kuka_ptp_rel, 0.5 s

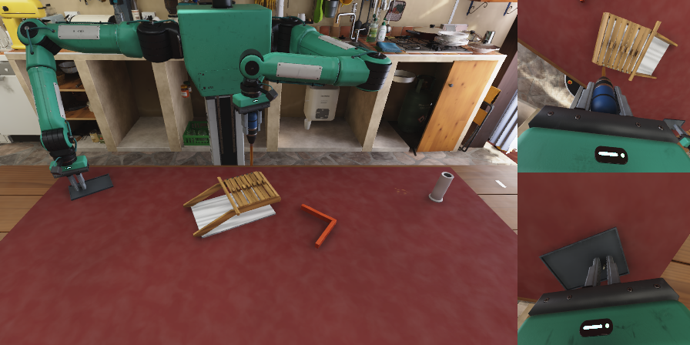R joints 76 106 -126 109 -105 43 -1, 228 -625 16, -1 0 -100, 16 -99 0, 12. L joints 84 24 -85 125 -93 95 118, 393 22 271, 0 -1 -100, 29 -96 0, 36. Torso joints 689. Base. Camera 1194 -165 700, -77 21 -60, 25 97 1

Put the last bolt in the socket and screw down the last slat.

R: PTP_REL {A1 -0.88, A2 2.67, A3 1.23, A4 1.43, A5 0.20, A6 0.67, A7 -1.67}
R: GRIP(10.2)
L: GRIP(26.3)
